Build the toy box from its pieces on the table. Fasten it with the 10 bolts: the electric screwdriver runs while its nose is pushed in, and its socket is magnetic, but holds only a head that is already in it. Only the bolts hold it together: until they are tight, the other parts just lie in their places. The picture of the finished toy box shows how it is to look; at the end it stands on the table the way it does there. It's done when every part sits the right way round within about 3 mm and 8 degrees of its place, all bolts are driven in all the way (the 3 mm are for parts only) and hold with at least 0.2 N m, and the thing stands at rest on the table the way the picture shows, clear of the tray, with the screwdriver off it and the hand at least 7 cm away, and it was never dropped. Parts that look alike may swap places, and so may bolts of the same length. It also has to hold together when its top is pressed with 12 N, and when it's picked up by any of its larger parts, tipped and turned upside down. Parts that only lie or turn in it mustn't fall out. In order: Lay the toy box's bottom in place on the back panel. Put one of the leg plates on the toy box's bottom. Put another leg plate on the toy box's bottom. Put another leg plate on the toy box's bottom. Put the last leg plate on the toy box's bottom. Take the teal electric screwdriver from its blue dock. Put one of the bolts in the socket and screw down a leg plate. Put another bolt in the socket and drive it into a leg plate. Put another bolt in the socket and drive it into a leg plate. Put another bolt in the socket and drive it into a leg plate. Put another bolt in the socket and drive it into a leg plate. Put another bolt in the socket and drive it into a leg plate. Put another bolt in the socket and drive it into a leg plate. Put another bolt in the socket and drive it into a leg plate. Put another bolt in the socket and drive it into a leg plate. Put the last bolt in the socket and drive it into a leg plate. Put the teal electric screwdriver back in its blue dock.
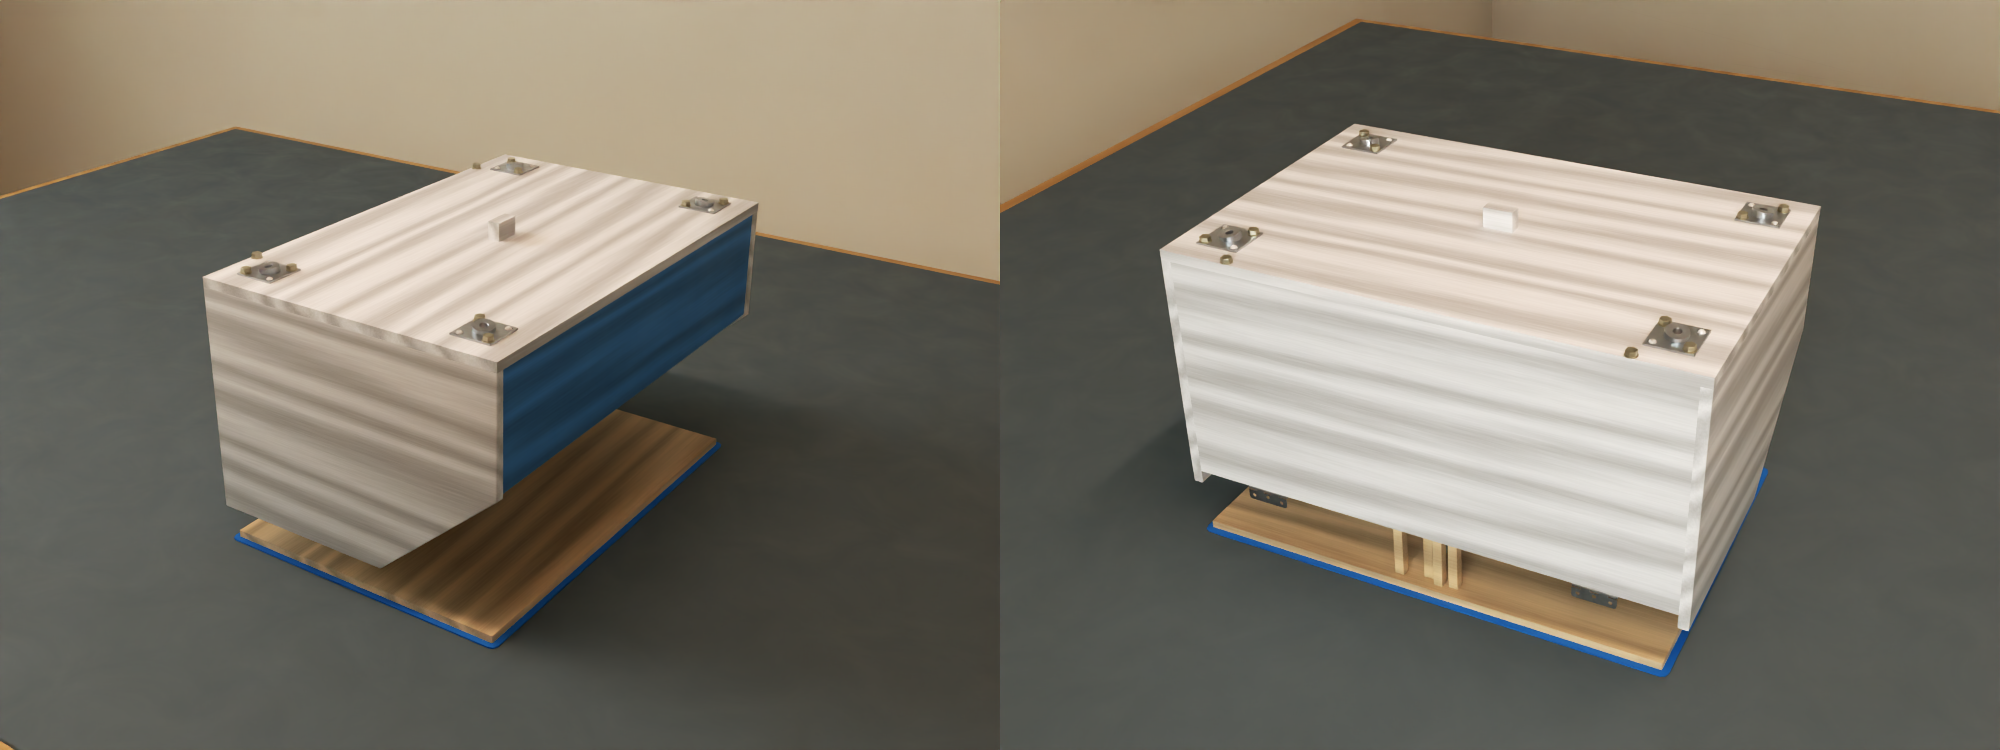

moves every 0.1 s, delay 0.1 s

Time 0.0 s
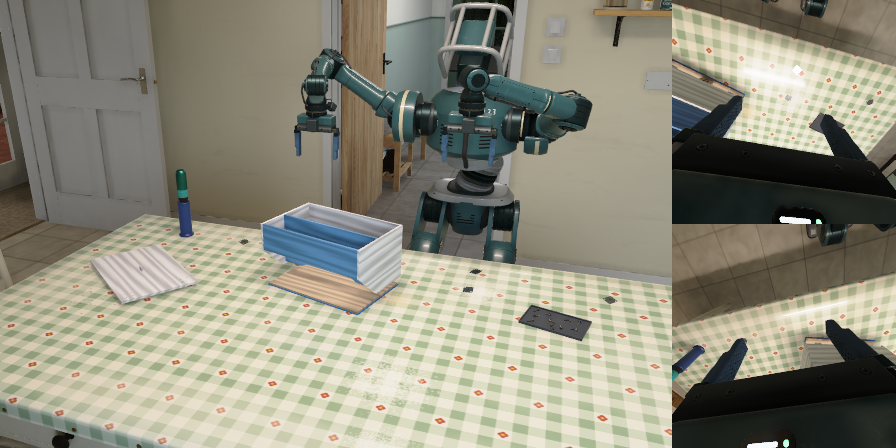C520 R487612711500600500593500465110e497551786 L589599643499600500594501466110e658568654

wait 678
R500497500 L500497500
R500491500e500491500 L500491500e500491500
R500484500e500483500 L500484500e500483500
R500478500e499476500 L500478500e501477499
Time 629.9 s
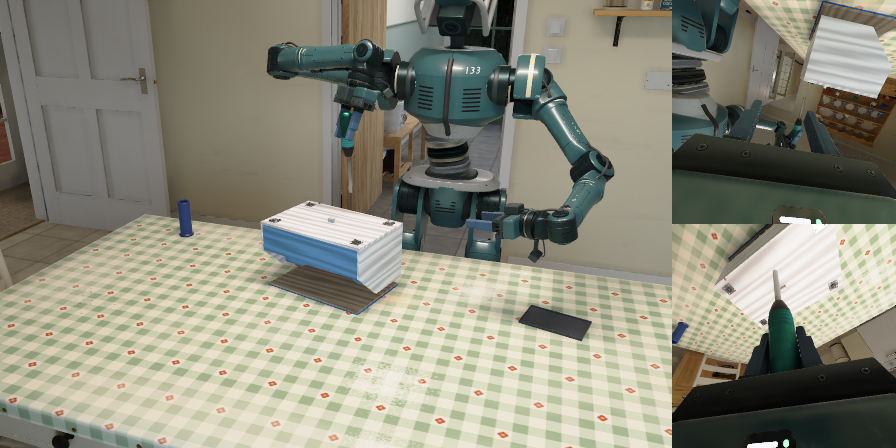C520 R501579636470593477554497416034e462541701 L586624600430517569430501428060e665600625

R457505528501513498500
R458507529502513499500
R459509531502513499500
R458509531501514499500
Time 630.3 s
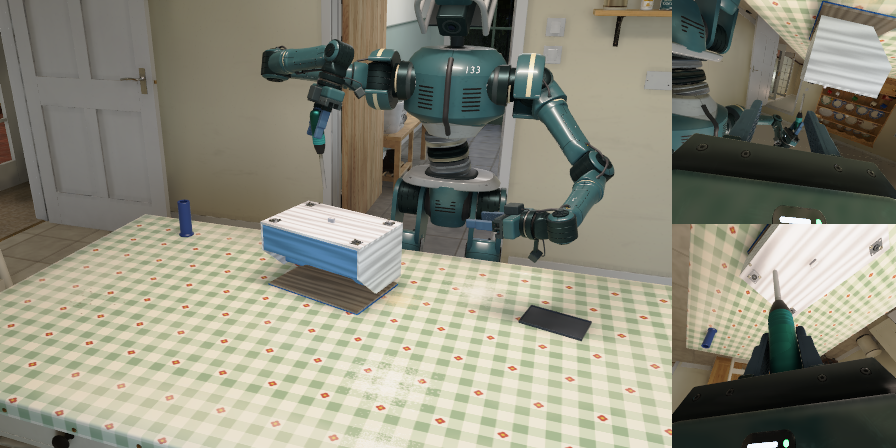C520 R482582648469594485537498407034e457546719 L586624600430517569430501428060e664600625

R457507531501514499500
R457506530501513500500
R457506529501513500500
R457507529501513500500
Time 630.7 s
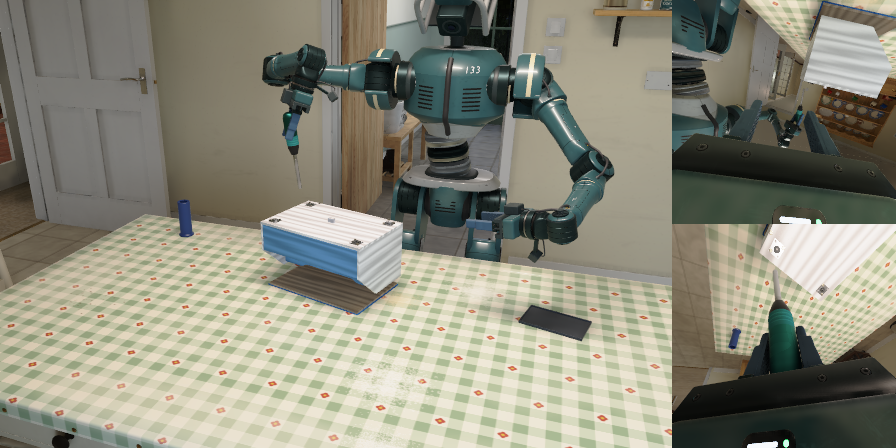C520 R464585662468594493518499402034e458551736 L586624600430517569430501428060e664600625

R458506529501513500500
R457505529501513501500
R457505529501513501500
R457506529501513501500
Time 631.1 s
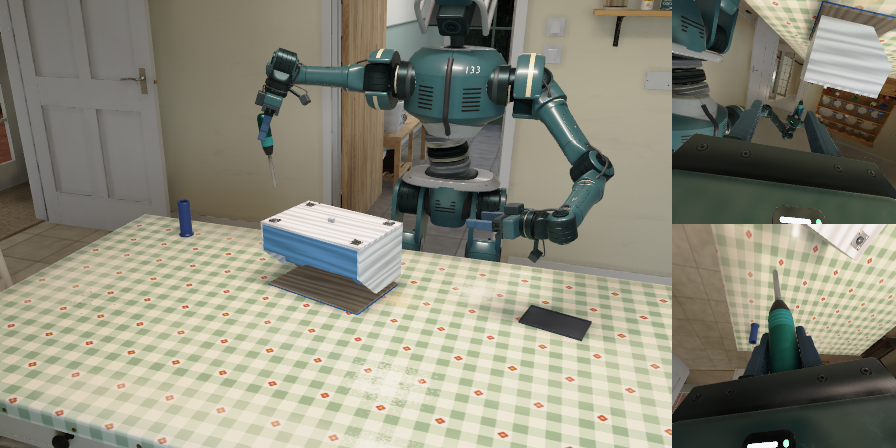C520 R445588674467594501498500400034e461555748 L586624600430517569430501428060e664600625

R456506529501514501500
R456507528501514501500e504506510
R456507528501513502500
R457507528501513503500
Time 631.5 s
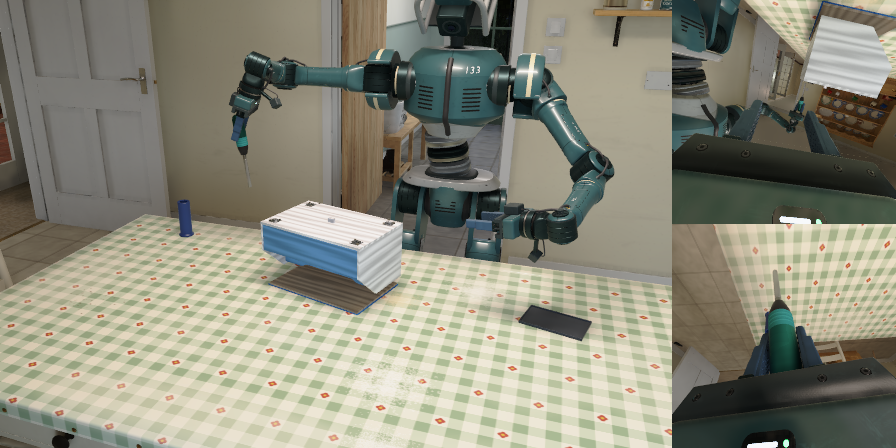C520 R426592687467594509478502402034e463557753 L586624600430517569430501428060e665601625

R457507529501513503500
R457507529501513502500
R456507529501512502500
R455507528501512503500
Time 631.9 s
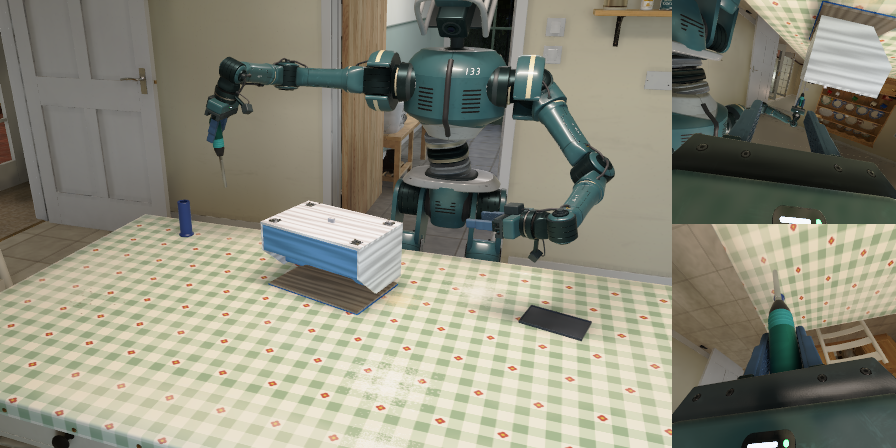C520 R407595699467593517459502409034e463557754 L586624600430517569430501428060e665601625

R456507528501513504500
R458507527501512504500
R462509524500511504500
R467511520500509503500
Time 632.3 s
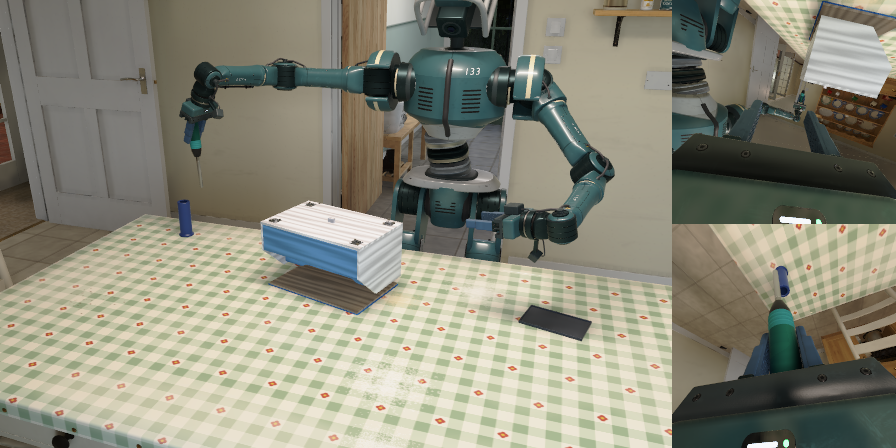C520 R388599712467591525443502418034e461556749 L586624600430517569430501428060e665601625

R474514515501507503500
R481516511501506502500
R488515507500504502500e497497490
R494511503
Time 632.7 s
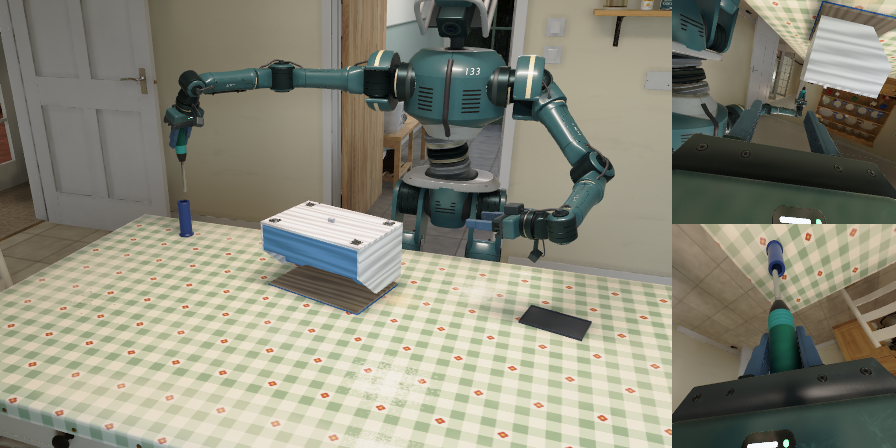C520 R378606719467590529435500424034e459556743 L585624600430517569430501428060e665600625

R498506501
R500502499500500500500
hold
hold
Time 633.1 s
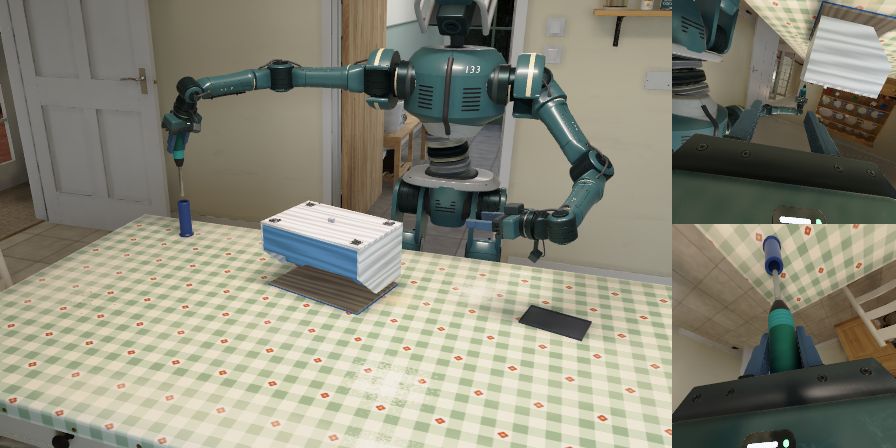C520 R377608719466590529434500425034e459556743 L585624600430517569430501428060e664600625

hold
hold
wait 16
R500501500
R501506500
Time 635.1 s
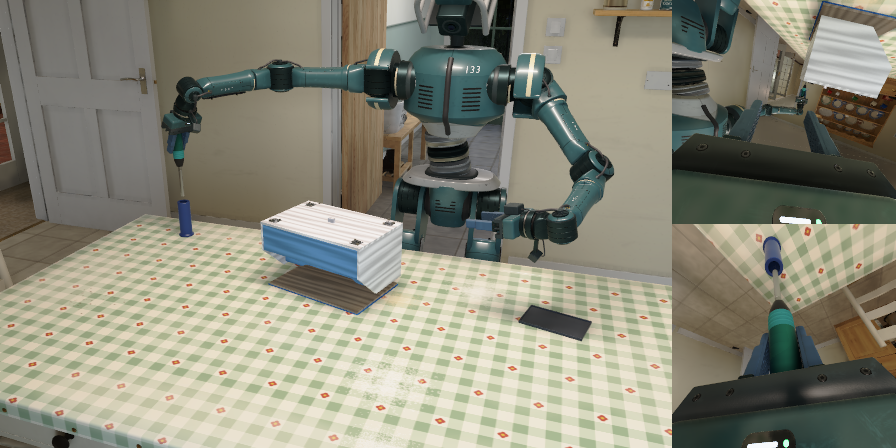C520 R377609719466590529434500425034e459556743 L586624600430517569430501428060e664600625

R501512500
R501518501
R501524501
R501527501
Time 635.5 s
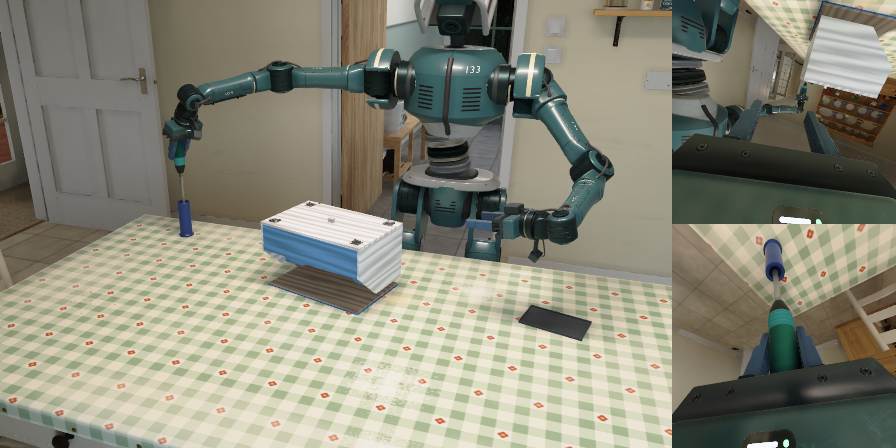C520 R377617720466590529434500425034e459557742 L586624600430517569430501428060e664600625

R500529501
R500529501
R501527500
R501524499
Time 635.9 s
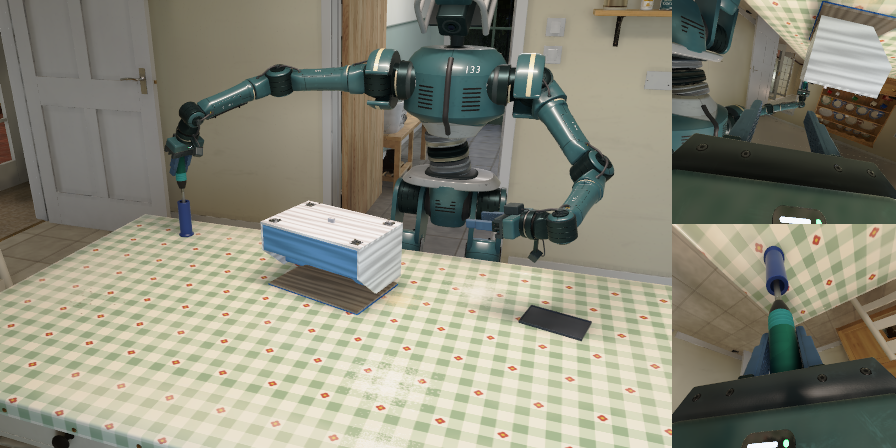C520 R377630720466590529434500425034e458559739 L585624600430517569430501428060e664600625

R501520499
R500516499
R500512500
R500509499
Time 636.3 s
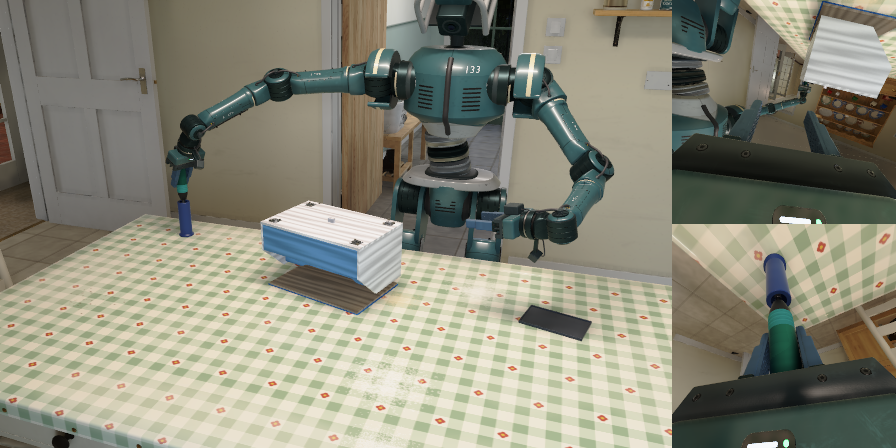C520 R377637720466590529434500425034e458561735 L585624600430517569430501428060e664600625

R500506500
R501505500
R501503500
R500501500
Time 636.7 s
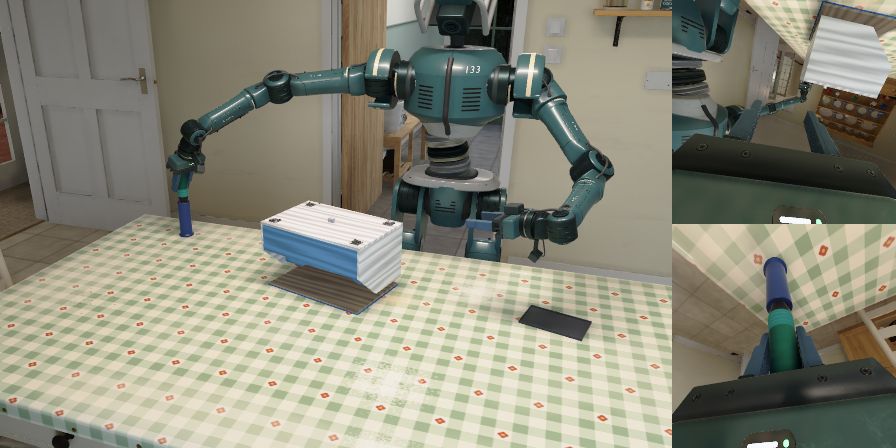C520 R377640720466590529434499425034e458562734 L586624600430517569430501428060e664600625

hold
R501500500
hold
hold
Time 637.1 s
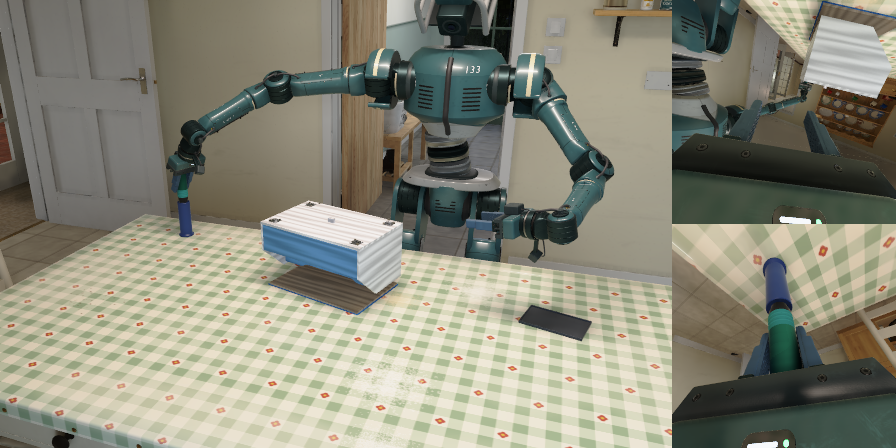C520 R377640720466589529434499425034e458562734 L586624600430517569430501428060e664600625

hold
hold
R500501500500500500528
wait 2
R500500500
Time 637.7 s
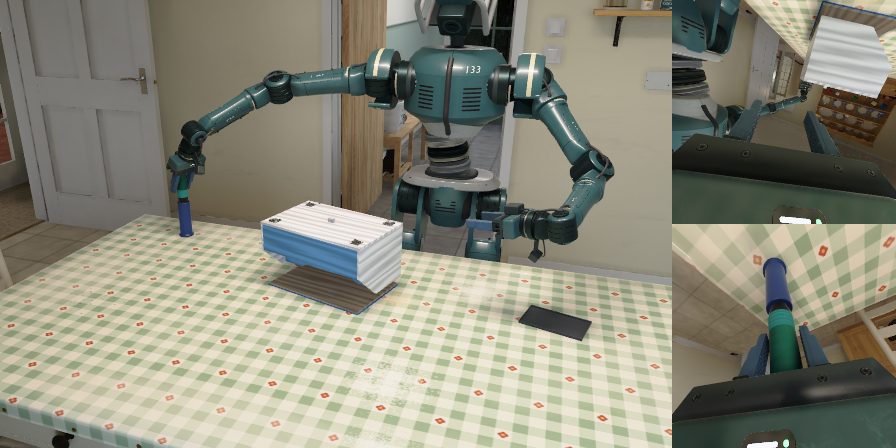C520 R377641720466589529434499425051e458563734 L586624600430517569430501428060e664600625

hold
hold
R500499500
R501497500
R502494499
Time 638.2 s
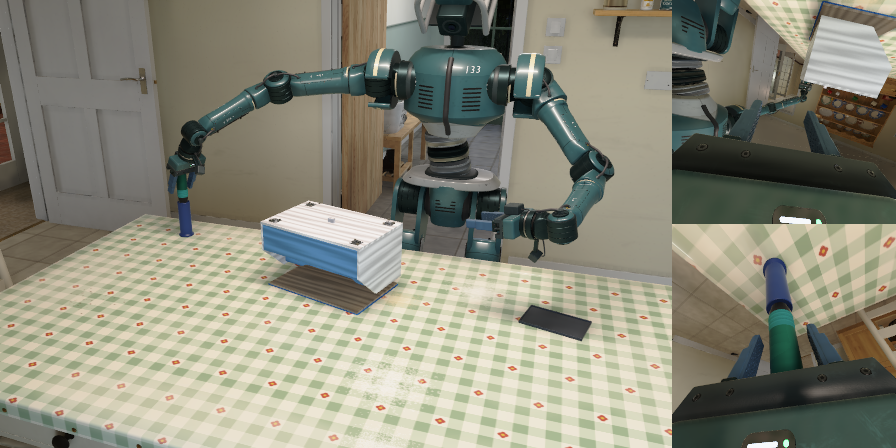C520 R377640720466589529434499425062e458562735 L586624600430517569430501428060e664600625

R504490496
R506485494
R508478493
R509472493
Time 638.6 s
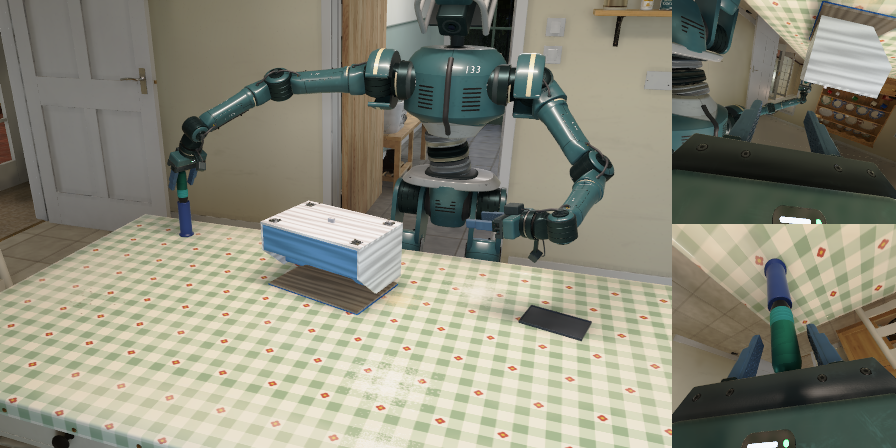C520 R379635718466589529434499425062e458559739 L586624600430517569430501428060e664600625

R508467494
R507464495
R506464495
R504467496
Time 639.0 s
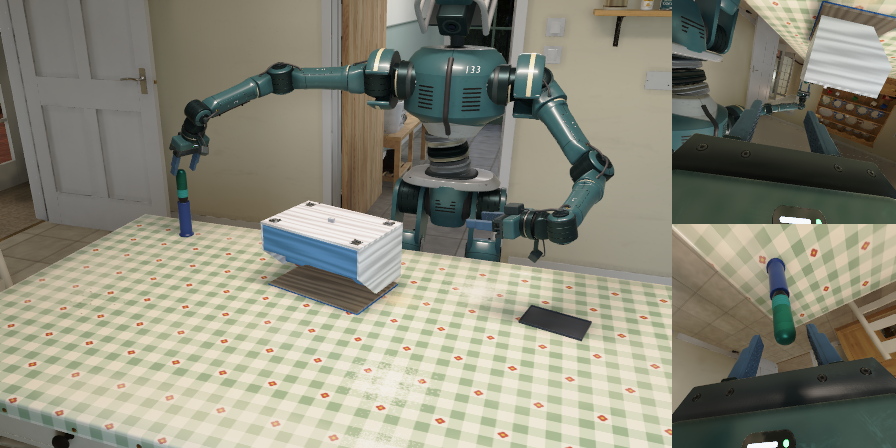C520 R383620715466589529434499425062e460556745 L586624600430517569430501428060e664600625

R502475497
R501485498
R500494499
hold
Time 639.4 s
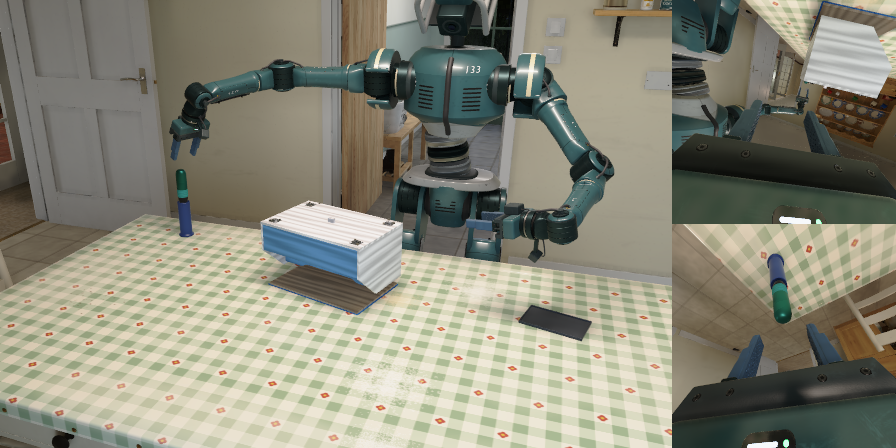C520 R383611714466589529434499425062e460556746 L586624600430517569430501428060e664600625

hold
hold
hold
hold
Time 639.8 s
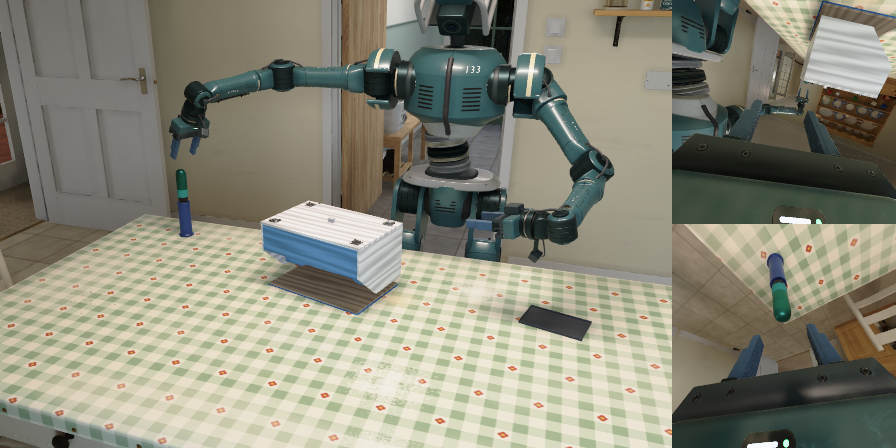C520 R383611714466589529434499425062e460556746 L586624600430517569430501428060e664600625

hold
hold
hold
hold
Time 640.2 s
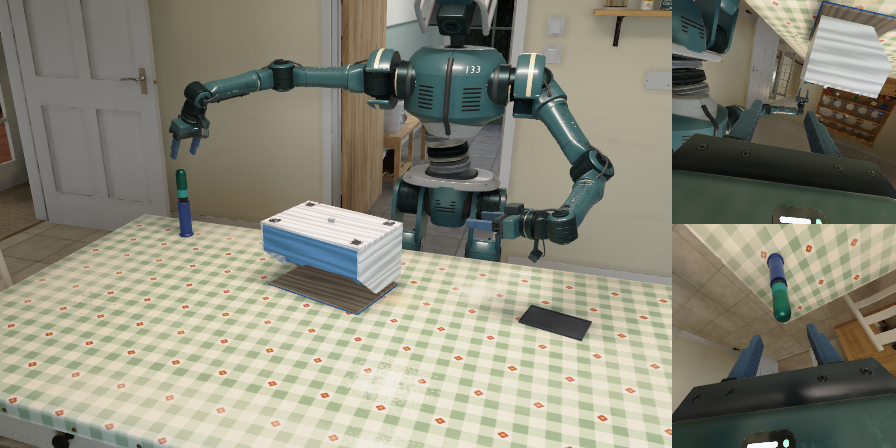C520 R383611714466589529434499425062e460556746 L586624600430517569430501428060e664600625

done
